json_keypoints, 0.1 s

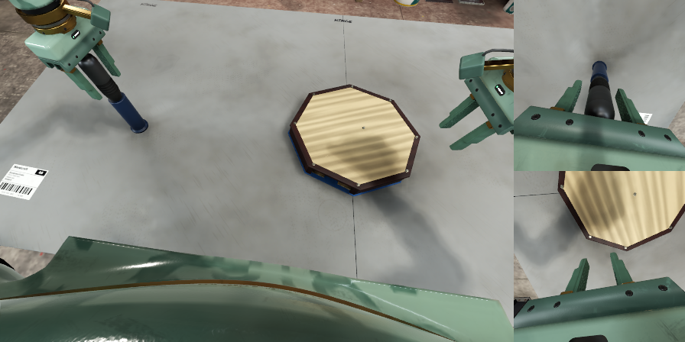R 455 -330 160, -1 0 -100, 99 17 0, 40. L 495 390 158, 0 -1 -100, -99 15 0, 62. Base. Camera 168 8 495, 43 6 -90, 14 -99 0
{"right": {"points": [456.1, -330.9, 279.9, 425.9, -335.4, 160.1, 485.0, -325.4, 159.8]}, "left": {"points": [495.0, 390.4, 277.9, 454.6, 395.8, 157.7, 536.1, 383.3, 158.0]}, "base": [0.0, 0.0, 0.000]}

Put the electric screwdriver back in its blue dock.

{"right": {"points": [456.1, -331.0, 280.0, 425.9, -335.4, 160.2, 485.0, -325.4, 159.9]}, "left": {"points": [494.4, 390.7, 286.6, 454.0, 396.1, 166.4, 535.5, 383.6, 166.7]}}
